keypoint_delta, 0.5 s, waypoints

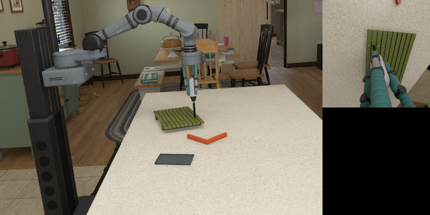R 122 448 1863, 0 100 0, -52 0 -86, 33. Base. Camera 631, -2 27 96, 100 8 0

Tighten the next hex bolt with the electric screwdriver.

R500505500483501471518501529 B500500500
